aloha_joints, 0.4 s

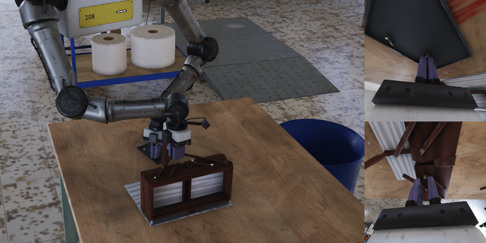R joints 36 3 -60 77 32 -94 151, 468 35 210, 0 0 -100, 100 -8 0, 15. L joints 4 38 -79 98 5 -48 26, 167 147 19, 15 -20 -97, 81 59 0, 2. Torso joints 583. Base. Camera 1778 -906 1174, -71 52 -46, 58 81 2
[0.066, 0.671, -1.380, 1.715, 0.082, -0.833, 0.454, 0.02, 0.622, 0.053, -1.039, 1.350, 0.554, -1.645, 2.634, 0.16, 0.583, 0.000, 0.000, 0.000]

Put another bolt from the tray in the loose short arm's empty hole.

[0.066, 0.670, -1.380, 1.712, 0.081, -0.830, 0.454, 0.04, 0.644, 0.072, -1.089, 1.371, 0.584, -1.627, 2.453, 0.21, 0.583, 0.000, 0.000, 0.000]
